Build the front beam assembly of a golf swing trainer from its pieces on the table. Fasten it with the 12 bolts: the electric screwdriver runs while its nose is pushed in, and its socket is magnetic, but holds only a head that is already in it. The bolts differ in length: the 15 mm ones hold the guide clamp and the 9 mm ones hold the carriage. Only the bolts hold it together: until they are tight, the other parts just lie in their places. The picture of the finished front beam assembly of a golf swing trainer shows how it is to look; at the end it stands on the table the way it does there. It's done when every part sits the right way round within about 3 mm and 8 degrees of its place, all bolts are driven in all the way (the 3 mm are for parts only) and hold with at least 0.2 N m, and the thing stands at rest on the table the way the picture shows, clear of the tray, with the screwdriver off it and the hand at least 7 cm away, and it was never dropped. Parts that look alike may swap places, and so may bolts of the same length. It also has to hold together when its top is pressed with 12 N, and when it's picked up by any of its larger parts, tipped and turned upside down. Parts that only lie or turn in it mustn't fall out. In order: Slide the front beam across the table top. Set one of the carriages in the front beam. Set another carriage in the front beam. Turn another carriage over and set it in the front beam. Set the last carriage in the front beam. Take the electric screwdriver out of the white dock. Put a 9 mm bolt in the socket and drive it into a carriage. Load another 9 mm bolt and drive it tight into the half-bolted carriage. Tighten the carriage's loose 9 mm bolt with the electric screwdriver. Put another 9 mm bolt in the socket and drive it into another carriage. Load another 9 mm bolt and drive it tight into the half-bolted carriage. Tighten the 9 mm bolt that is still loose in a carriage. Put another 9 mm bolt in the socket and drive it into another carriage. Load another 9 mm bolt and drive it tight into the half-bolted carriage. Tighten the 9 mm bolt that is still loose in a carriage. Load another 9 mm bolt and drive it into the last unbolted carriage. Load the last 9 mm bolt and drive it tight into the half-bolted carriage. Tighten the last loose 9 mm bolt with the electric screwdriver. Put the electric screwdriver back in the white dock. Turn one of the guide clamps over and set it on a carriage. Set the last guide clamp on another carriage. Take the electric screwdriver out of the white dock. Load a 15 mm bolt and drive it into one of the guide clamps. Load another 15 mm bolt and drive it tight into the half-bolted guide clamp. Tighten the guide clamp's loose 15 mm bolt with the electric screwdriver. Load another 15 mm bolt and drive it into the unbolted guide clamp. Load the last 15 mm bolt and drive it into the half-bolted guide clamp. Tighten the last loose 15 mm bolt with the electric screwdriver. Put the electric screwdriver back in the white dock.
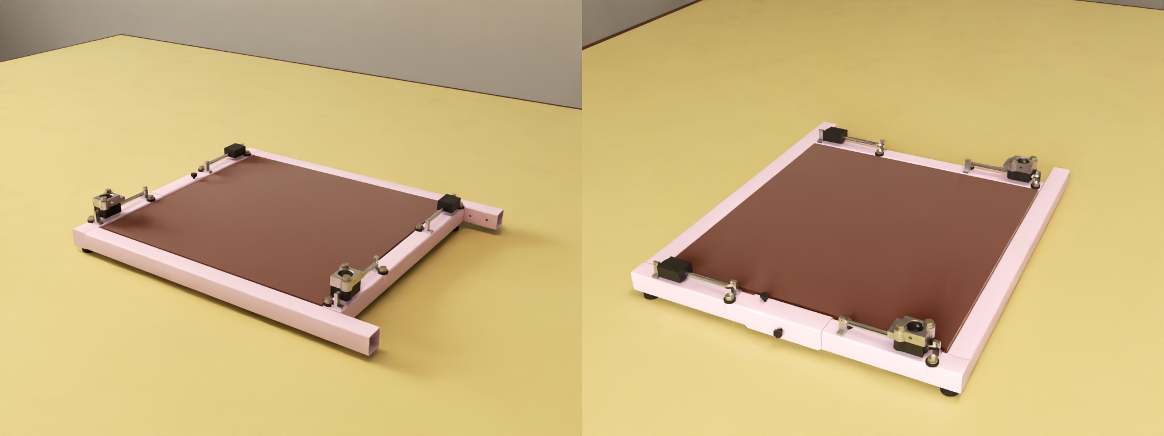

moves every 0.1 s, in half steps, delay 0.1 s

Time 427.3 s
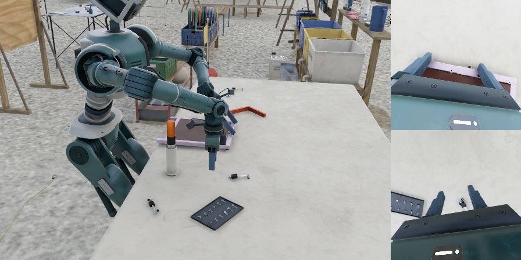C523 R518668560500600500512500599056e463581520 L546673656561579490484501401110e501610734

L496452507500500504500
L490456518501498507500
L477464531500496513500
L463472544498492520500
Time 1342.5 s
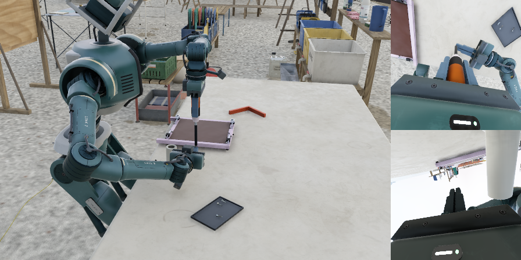C523 R501657569524515596403500524002e427623481 L502624569499600500485500401030e504578643

hold
hold
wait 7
L497500501
L496502500
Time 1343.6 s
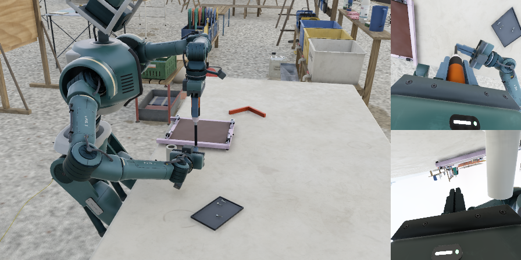C523 R501657569524515596403500524002e427623481 L502624569499600500485500401030e504578643

L496500500
L496500498500502500500
L498500499500514500500
L500502500500526500500
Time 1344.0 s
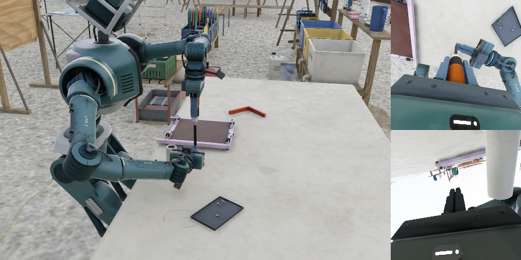C523 R501657569524515596403500524002e427623481 L501624569500600500481500402030e504578643

L501502503500532500500
L501500503500534500500
L499500502500534500500
L499500502500534500500
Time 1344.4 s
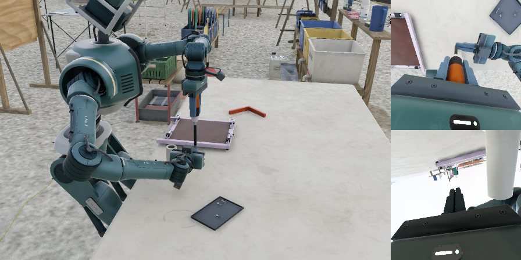C523 R501657569524515596403500524002e427623481 L501624569500600500457500409030e504579643

L497502501500534500500
L498500499500534500500
L501498498500534500500
L504500497500534500500
